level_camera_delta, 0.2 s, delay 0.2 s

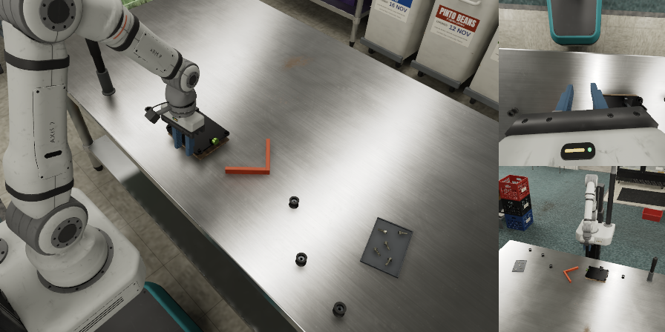R -182 776 744, -9 99 -9, -77 -1 64, 32. Base. Camera 923, -1 75 66, 100 1 0

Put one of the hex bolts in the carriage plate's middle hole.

R519501489500505500500 B552502512
